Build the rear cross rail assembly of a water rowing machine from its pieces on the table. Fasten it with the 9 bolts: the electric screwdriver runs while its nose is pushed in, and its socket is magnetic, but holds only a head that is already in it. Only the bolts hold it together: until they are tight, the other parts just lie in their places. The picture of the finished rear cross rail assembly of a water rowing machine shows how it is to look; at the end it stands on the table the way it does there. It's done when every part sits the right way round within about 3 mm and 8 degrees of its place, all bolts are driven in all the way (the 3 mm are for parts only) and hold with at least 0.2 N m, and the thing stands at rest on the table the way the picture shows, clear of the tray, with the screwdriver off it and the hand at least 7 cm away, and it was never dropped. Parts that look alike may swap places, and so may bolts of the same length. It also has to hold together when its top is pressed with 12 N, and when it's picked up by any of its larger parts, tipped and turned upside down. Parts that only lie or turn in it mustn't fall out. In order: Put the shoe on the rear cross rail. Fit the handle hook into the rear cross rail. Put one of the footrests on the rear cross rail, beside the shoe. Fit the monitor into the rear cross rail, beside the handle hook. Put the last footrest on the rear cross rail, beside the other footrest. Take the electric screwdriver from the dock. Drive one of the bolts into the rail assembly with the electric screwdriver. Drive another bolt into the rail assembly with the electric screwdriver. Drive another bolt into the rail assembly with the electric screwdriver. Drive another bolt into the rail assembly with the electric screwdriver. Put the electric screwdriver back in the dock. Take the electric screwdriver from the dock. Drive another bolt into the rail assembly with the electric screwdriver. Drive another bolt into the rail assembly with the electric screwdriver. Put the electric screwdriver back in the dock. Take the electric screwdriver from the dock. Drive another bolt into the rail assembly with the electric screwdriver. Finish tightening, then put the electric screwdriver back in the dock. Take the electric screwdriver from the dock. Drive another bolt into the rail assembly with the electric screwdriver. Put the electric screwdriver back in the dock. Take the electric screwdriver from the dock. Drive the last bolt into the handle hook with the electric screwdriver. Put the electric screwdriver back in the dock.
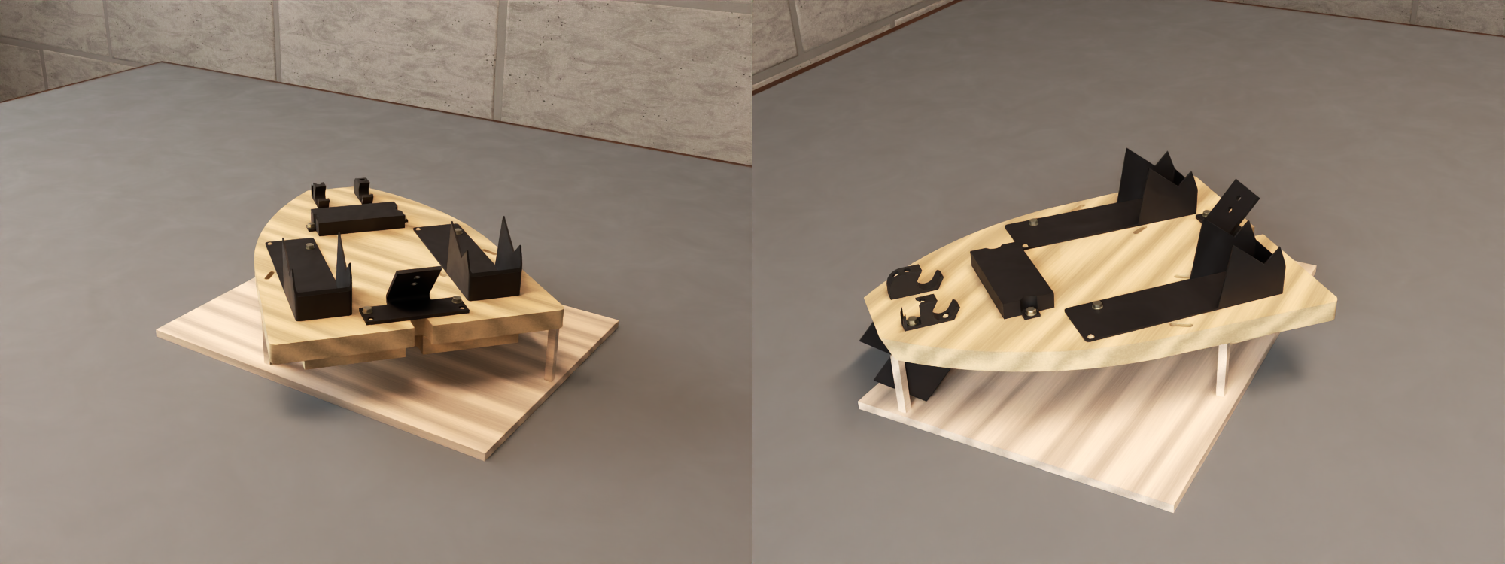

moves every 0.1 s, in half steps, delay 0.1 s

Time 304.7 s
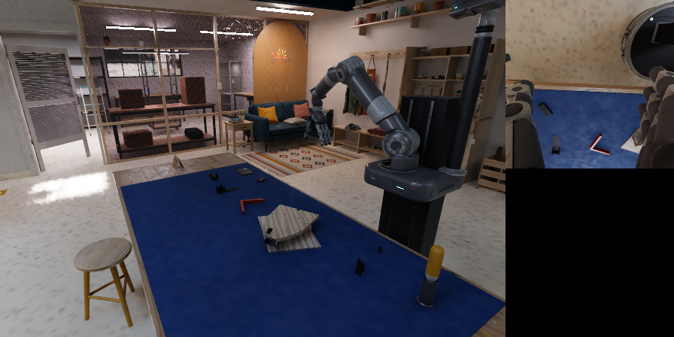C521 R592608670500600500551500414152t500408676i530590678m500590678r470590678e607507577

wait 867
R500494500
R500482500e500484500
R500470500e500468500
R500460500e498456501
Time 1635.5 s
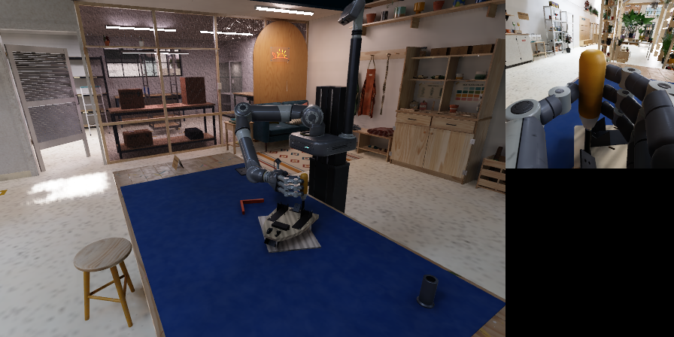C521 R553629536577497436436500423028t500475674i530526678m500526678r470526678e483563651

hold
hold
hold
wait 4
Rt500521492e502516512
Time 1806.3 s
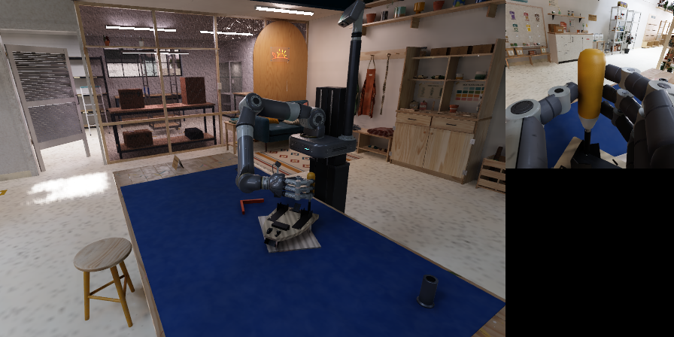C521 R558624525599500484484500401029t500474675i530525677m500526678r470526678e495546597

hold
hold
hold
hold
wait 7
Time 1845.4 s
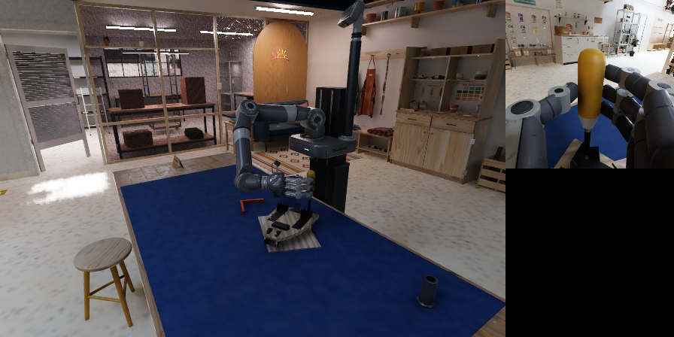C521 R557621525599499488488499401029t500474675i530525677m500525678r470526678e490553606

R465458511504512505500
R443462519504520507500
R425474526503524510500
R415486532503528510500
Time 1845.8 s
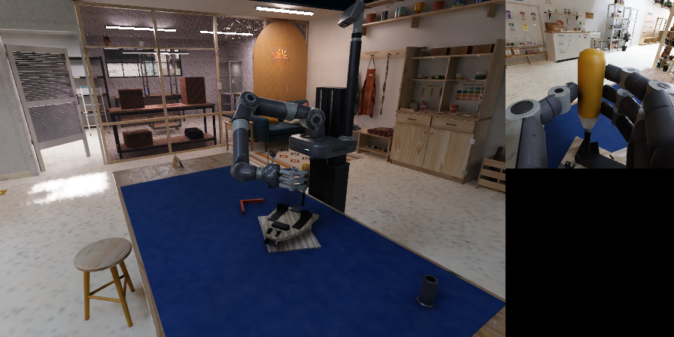C521 R548613528597504476476501403029t500474675i530525677m500525678r470526678e489541618

R411496537505530512500
R412502541506528511500
R416506546506528511500
R417508548507528512500
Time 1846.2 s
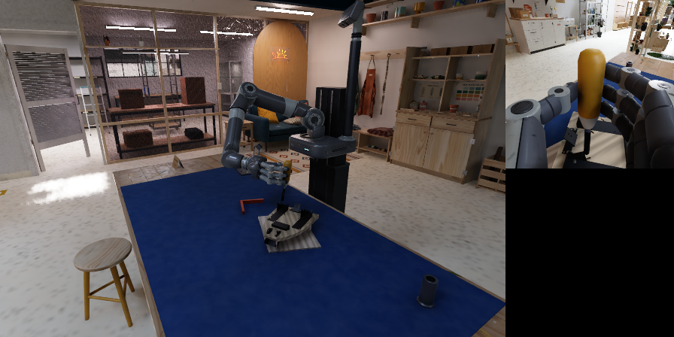C521 R530613535590513458457502410029t500474675i530525677m500525678r470526678e490534630

R418510552507526512500
R422512557507526512500
R428514560507526512500
R433512563507526512500
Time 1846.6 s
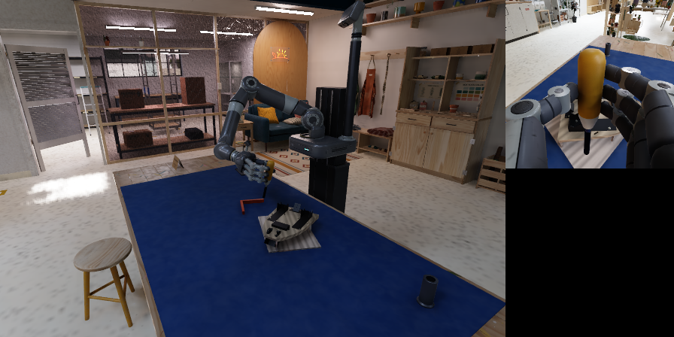C521 R509616548575525439437502423029t500474675i530525677m500525678r470526678e494525647

R435512566509526511500
R435514572509526511500
R437514575509524511500e523470541
R440518575510524510500
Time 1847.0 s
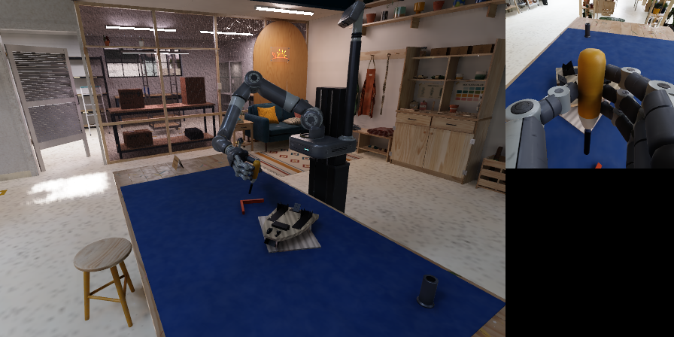C521 R494620563559535427422500437029t500474675i530525677m500525678r470525678e499518658

R443518576510524510500
R450516580510524510500
R452516584510524510500
R454516582510522510500
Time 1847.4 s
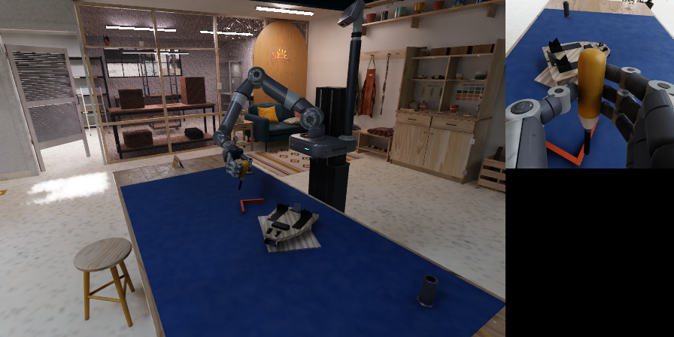C521 R482624580542544421412498453029t500474675i530525677m500525678r470525678e505514667

R457518583512522508500
R462518586512522508500
R467516589512522508500
R469518591512522508500t500522492
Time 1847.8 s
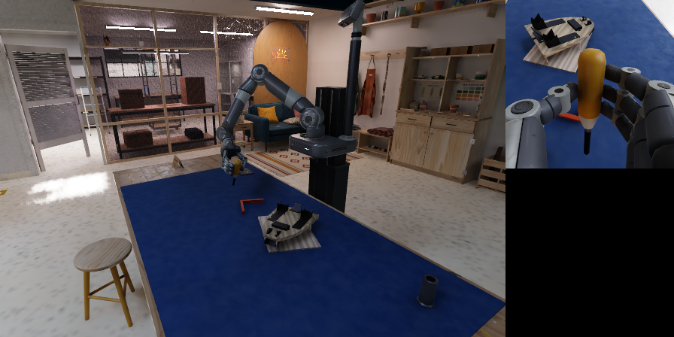C521 R473628597527552419406496466029t500474675i530525677m500525678r470525678e509511672

R470518589511522507500
R477516592512522505500
R482516595514522507500
R487516597514522507500
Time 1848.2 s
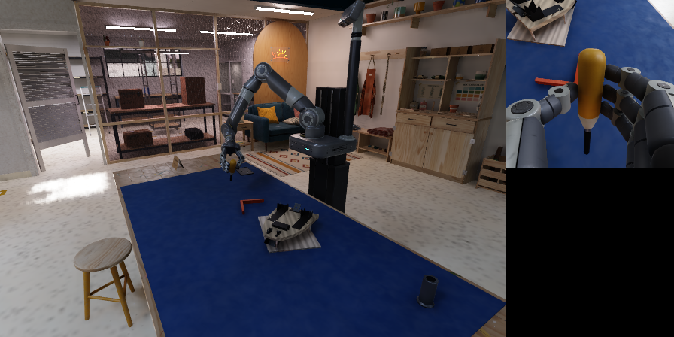C521 R466633620508561421401493485029t500474675i530525677m500525678r470525678e516508680

R489516597512522505500
R492516594512522505500i500488496
R495518595514520504500t500523491
R496518592513520503500
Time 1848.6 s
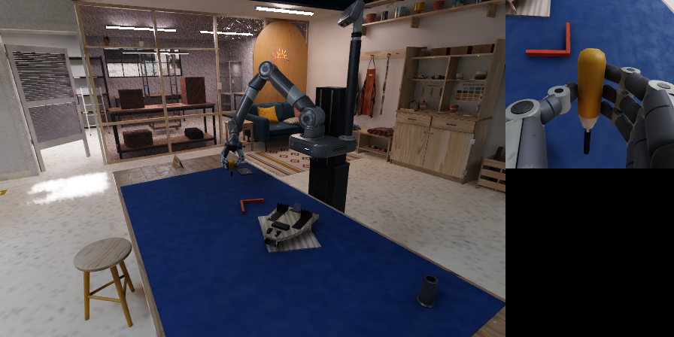C521 R463637639494568427401490499029t500474675i530525677m500525678r470525678e521506684

R501518592513522503500
R509518596514522504500
R515518597514520504500
R518520594513520503500
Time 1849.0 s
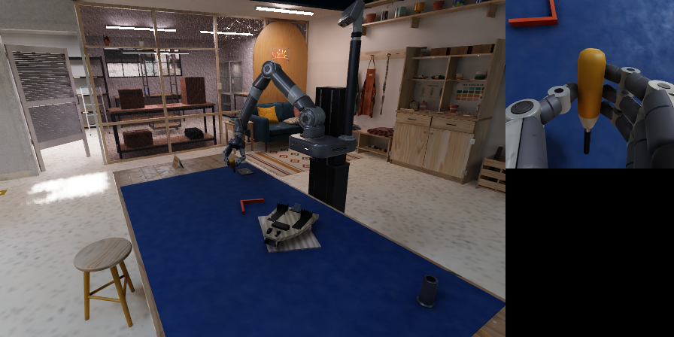C521 R464642663479575437402486516029t500474675i530525677m500525678r470525678e527505691

R520526590514520501500
R522530583514518501500
R522532570511514501500
R515532553508512501500
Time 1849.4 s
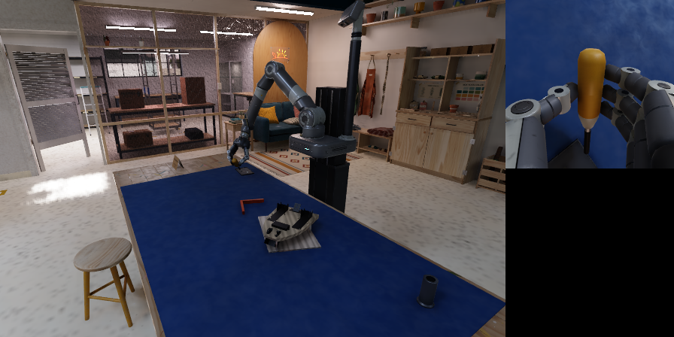C521 R468648683470580448406483528028t500474675i530525677m500525678r470525678e531507697

R509528529
R506518511503504500500
R504510502
R503504500
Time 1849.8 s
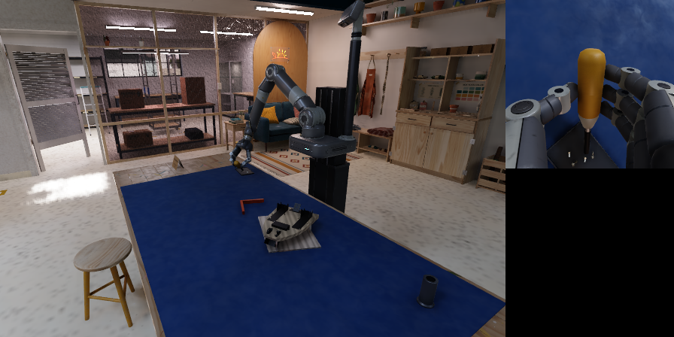C521 R470654689467581451407482532028t500474675i530525677m500525678r470525678e531510700

hold
hold
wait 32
Rr500487495
hold
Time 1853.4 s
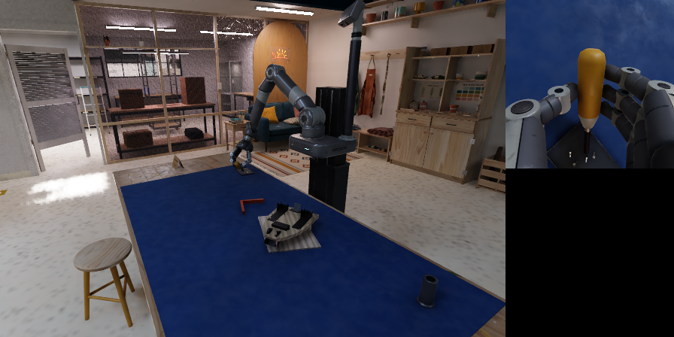C521 R470654689467581452407482532028t500474675i530525677m500525678r470525678e531510700

hold
hold
hold
hold
hold
hold
hold
hold
hold
hold
hold
hold
hold
hold
hold
hold
hold
hold
hold
hold
hold
hold
hold
hold
hold
Rm500488496
hold
Rr500488496
hold
hold
hold
hold
hold
hold
hold
hold
hold
hold
hold
hold
hold
hold
hold
hold
hold
hold
hold
hold
hold
hold
hold
hold
hold
hold
hold
hold
hold
hold
hold
hold
hold
hold
hold
hold
Rt500524490
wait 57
Rr500489497
hold
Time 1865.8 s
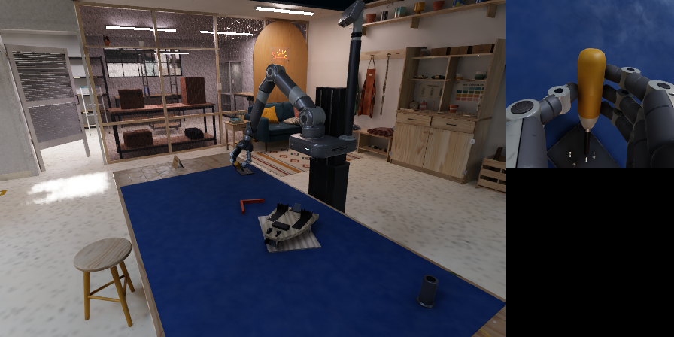C521 R470654689467581452407482532028t500474675i530525677m500525677r470525678e531510700

hold
Rr500488496
hold
hold
hold
hold
hold
hold
hold
hold
hold
hold
hold
hold
hold
hold
hold
hold
hold
hold
hold
hold
hold
hold
hold
hold
hold
hold
hold
hold
hold
hold
hold
hold
hold
hold
hold
hold
hold
hold
hold
hold
hold
Rm500488497
hold
hold
hold
hold
Rm500488496
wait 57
R497500503500504500500
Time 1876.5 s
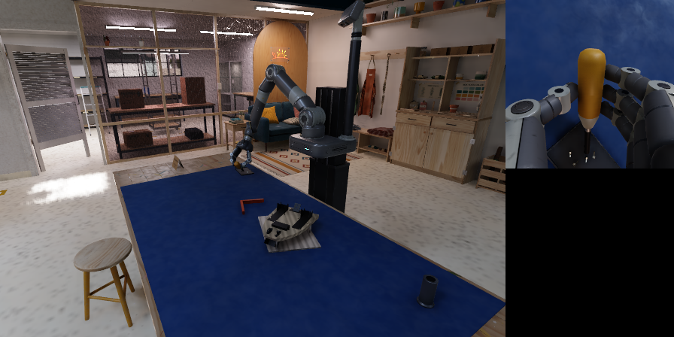C521 R470654689467581452407482532028t500474675i530525677m500525678r470525678e531510700

R486506511500516500500
R480510519500522500500
R488510517500514500500
R499508511
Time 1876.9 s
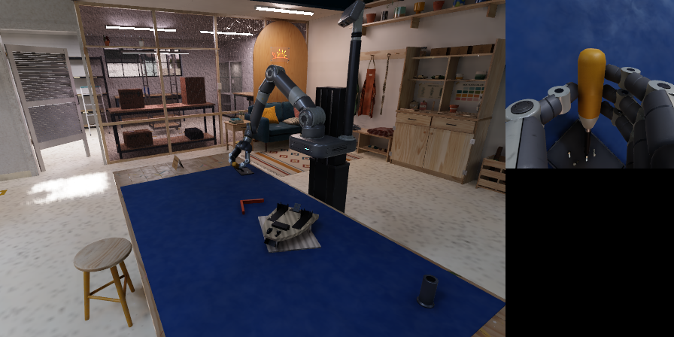C521 R467657692462581455411482543028t500474675i530525677m500525678r470525678e531512701

R504504505
R504500505
R502500506
R502500509
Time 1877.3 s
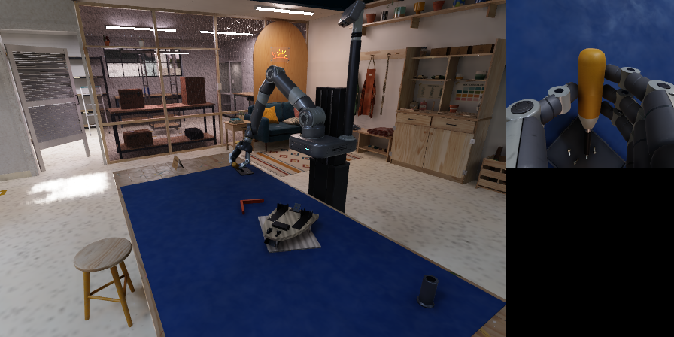C521 R467657693462581456411482543028t500474675i530525677m500525678r470525678e531512702

R502498512
R503498513
R504498515
R504498517
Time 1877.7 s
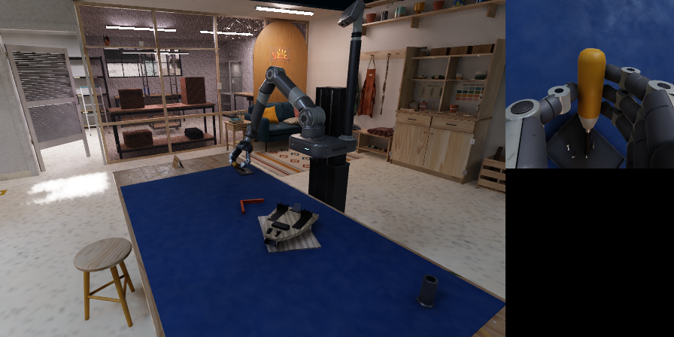C521 R468657696462581456411482543028t500474675i530525677m500525678r470525678e532513703

R502498519
R504498520
R504498520
R505498522
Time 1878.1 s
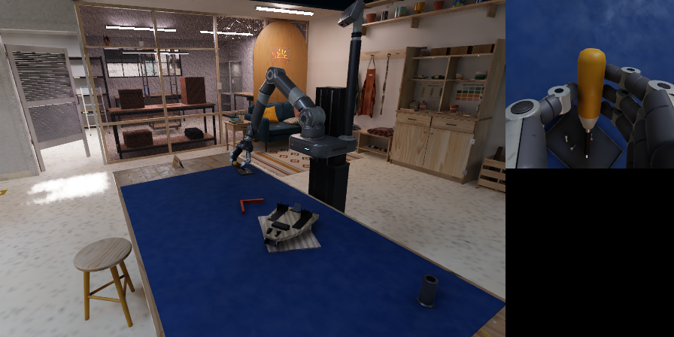C521 R469657701462581456411482543028t500474675i530525677m500525678r470525678e532513704

R505500522
R504500520
R504498520
R504498520
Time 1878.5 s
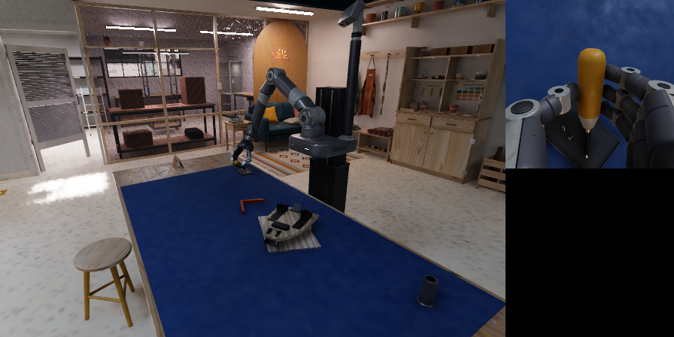C521 R469657705462581456411482543028t500474675i530525677m500525678r470525678e533514705

R504498520
R504498520
R504498520
R502498519
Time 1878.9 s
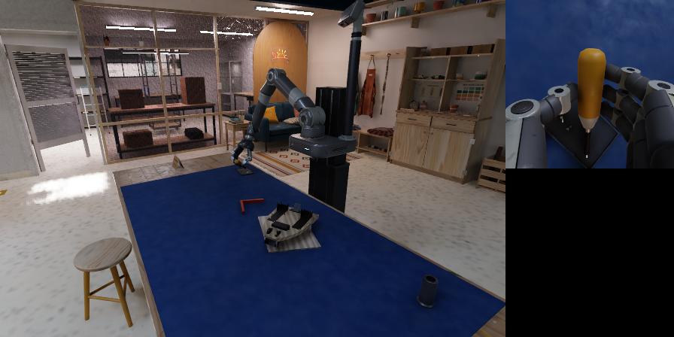C521 R470657710462581455411482543028t500474675i530525677m500525678r470525678e533516706

R502500519
R503500516
R503498513
R502498512
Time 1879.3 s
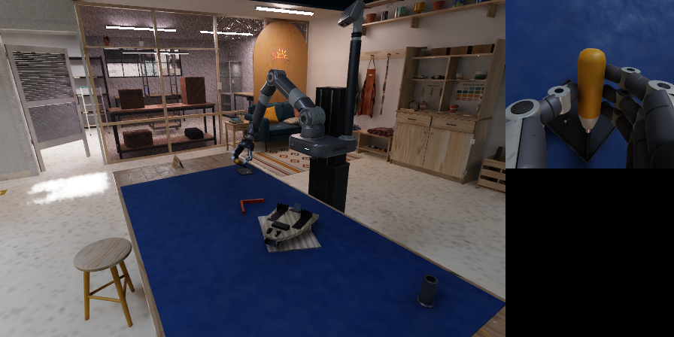C521 R471657713462581456411482543028t500474675i530525677m500525678r470525678e533516707

R501498507
R501498504
R503500503
R503500503499498498500
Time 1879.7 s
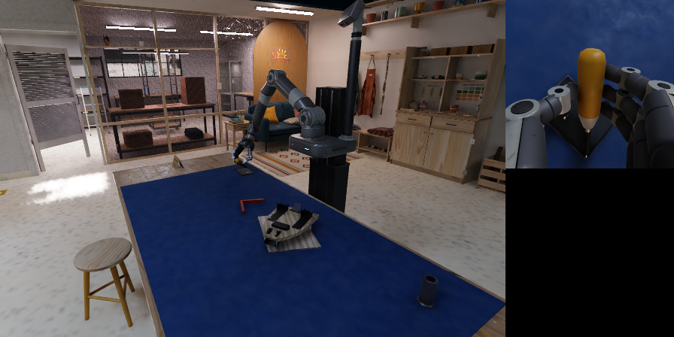C521 R471657715462581455411482543028t500474675i530525677m500525678r470525678e534517708

R498498504494490487500
R497498505492484475500
R494498505491480471500
R495498504490480469500
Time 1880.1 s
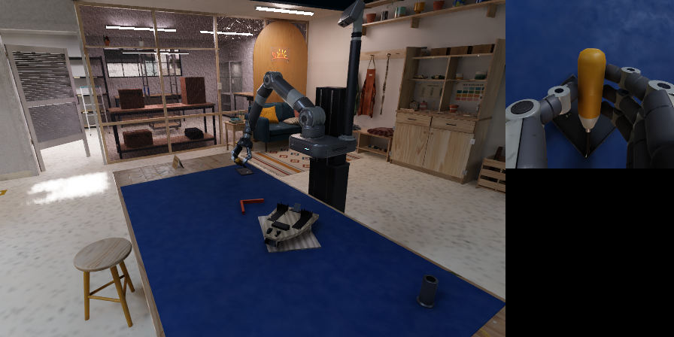C521 R471657715480583448406498533028t500474675i530525677m500525678r470525678e525522705

R495498504490480469500
R497498503491482474500
R500496503496490485500
R501494502
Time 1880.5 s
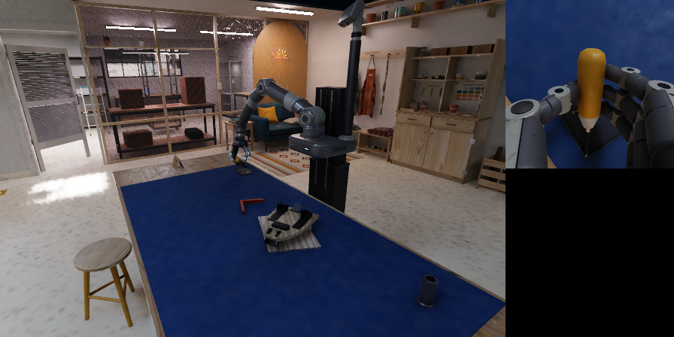C521 R470657715501581442404517522028t500474675i530525677m500525678r470525678e517530703

R502492499
R499494496
R495494491
R494490487
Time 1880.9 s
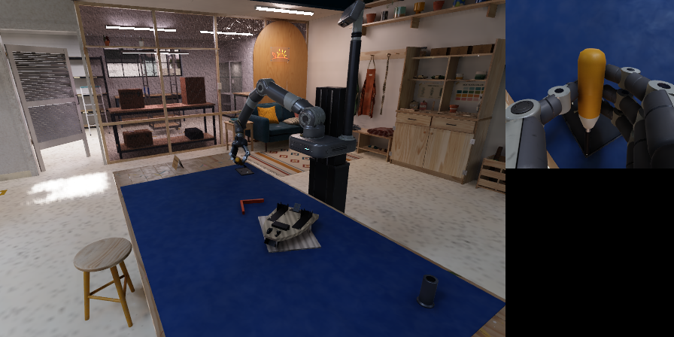C521 R470656715501581442404517522028t500474675i530525677m500525678r470526678e517530703

R493490482
R496492483m500487496
R498494491
hold
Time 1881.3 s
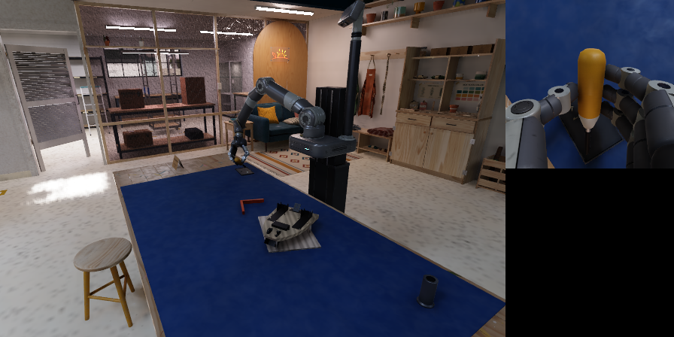C521 R469654711501581442404517522028t500474675i530525677m500525678r470526678e516528701

hold
hold
hold
hold
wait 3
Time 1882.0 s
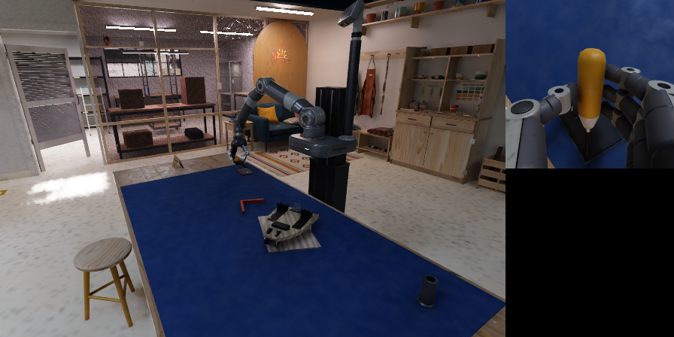C521 R469654712501581442404517522028t500474675i530525677m500525678r470526678e516528701

hold
hold
hold
hold
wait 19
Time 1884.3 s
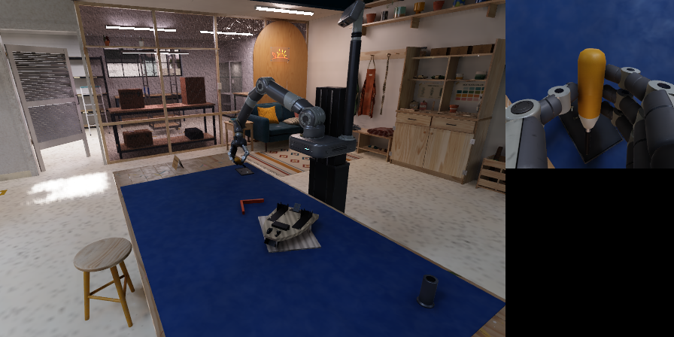C521 R469654712501581442404517522028t500474675i530525677m500525678r470526678e516528701

hold
hold
hold
hold
Ri500489497
hold
hold
hold
Ri500488496
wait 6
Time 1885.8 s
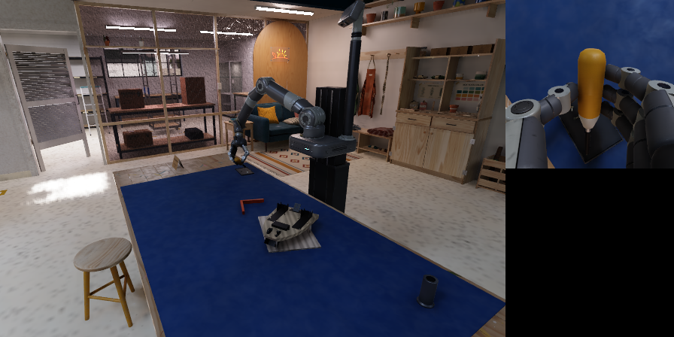C521 R469654712501581442404517522028t500474675i530525677m500525678r470526678e516528701

hold
hold
hold
hold
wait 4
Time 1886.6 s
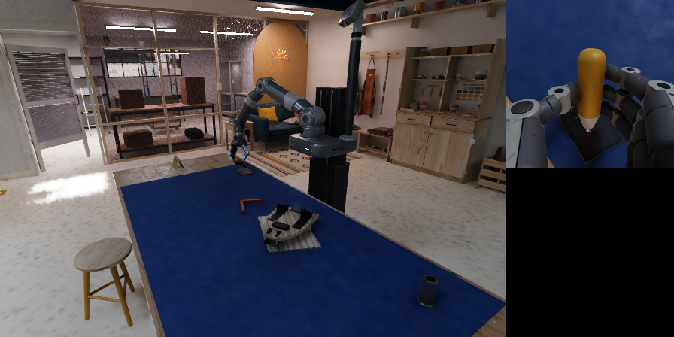C521 R469654712501581442404517522028t500474675i530525677m500525678r470526678e516528701

hold
hold
hold
hold
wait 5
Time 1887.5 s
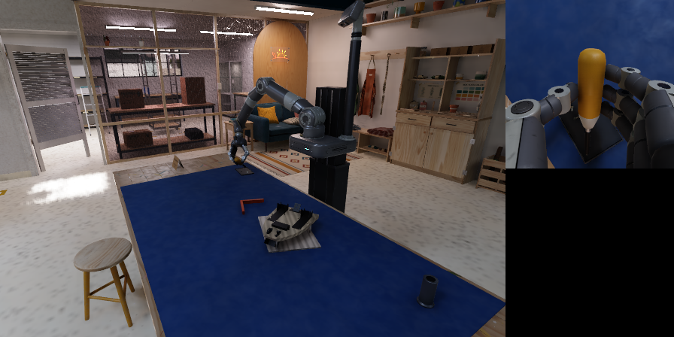C521 R469654712501581442404517522028t500474675i530525677m500525678r470526678e516528701

hold
hold
hold
hold
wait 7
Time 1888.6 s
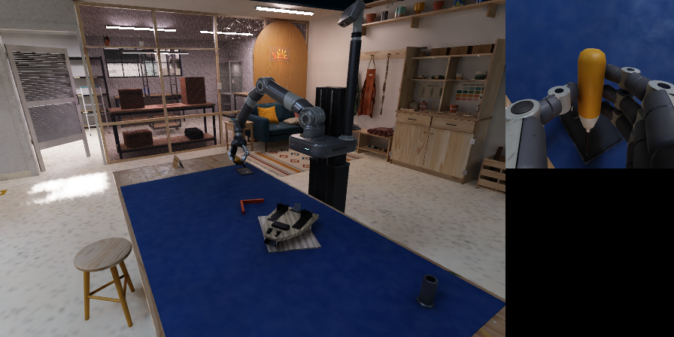C521 R469654712501581442404517522028t500474675i530525677m500525678r470526678e516528701

hold
hold
hold
hold
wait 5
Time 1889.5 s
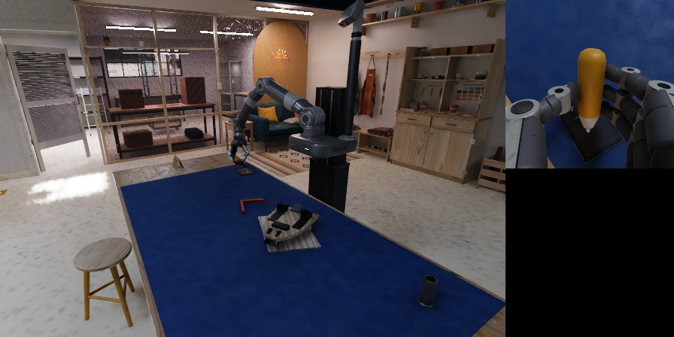C521 R469654712501581442404517522028t500474675i530525677m500525678r470526678e516528701

hold
hold
hold
hold
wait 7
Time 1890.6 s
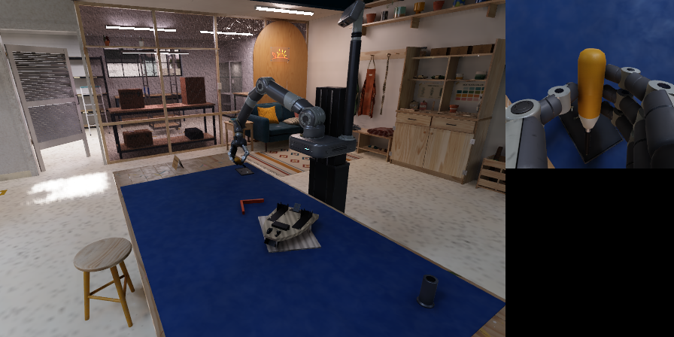C521 R469654712501581442404517522028t500474675i530525677m500525678r470526678e516528701

hold
hold
hold
hold
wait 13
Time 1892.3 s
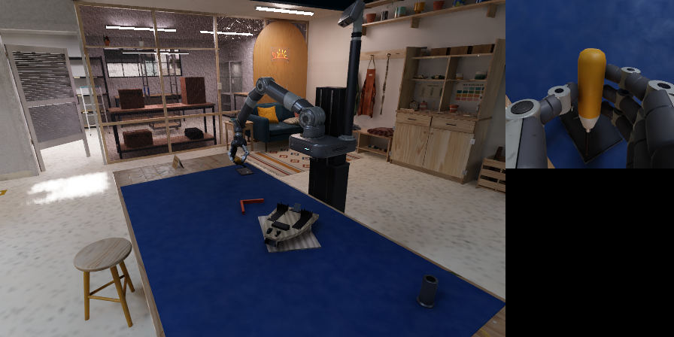C521 R469654712501581442404517522028t500474675i530525677m500525678r470526678e516528701

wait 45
Rm500486495
hold
hold
hold
hold
hold
hold
hold
hold
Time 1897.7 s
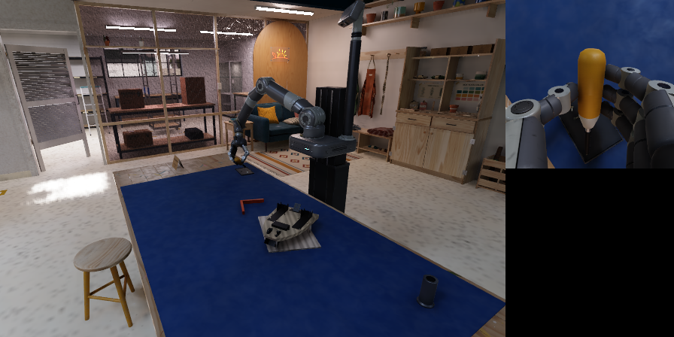C521 R469654712501581442404517522028t500474675i530525677m500525678r470526678e516528701

hold
hold
hold
hold
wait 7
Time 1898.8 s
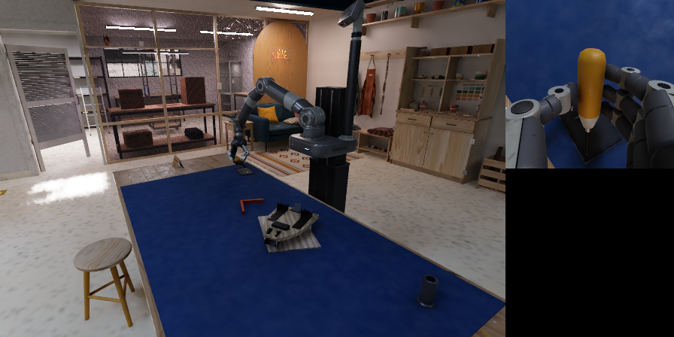C521 R469654712501581442404517522028t500474675i530525677m500525678r470526678e516528701

hold
hold
hold
hold
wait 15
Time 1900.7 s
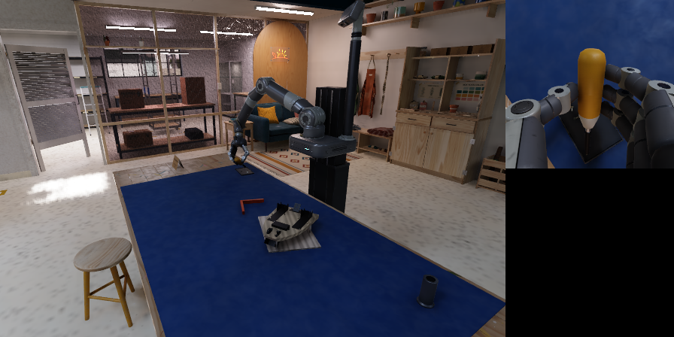C521 R469654712501581442404517522028t500474675i530525677m500525678r470526678e516528701

hold
hold
hold
hold
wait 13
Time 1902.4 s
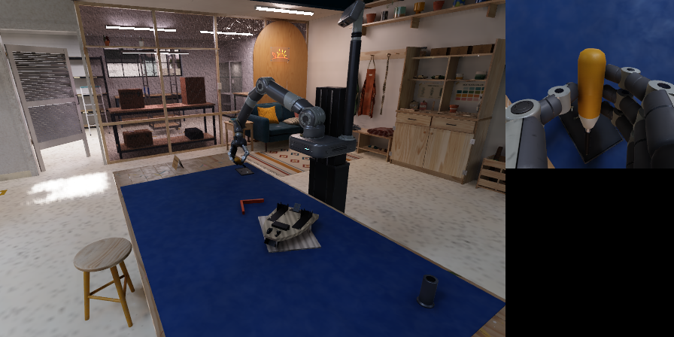C521 R469654712501581442404517522028t500474675i530525677m500525678r470526678e516528701

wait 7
Rt500523491
hold
hold
hold
hold
hold
R500496497
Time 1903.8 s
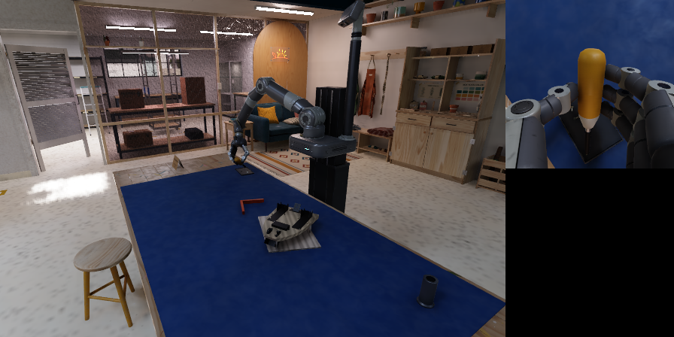C521 R469654712501581442404517522028t500474675i530525677m500525678r470526678e516528701

R499488493
R496478480496498501500
R494468461491494502500
R493464444490492503500
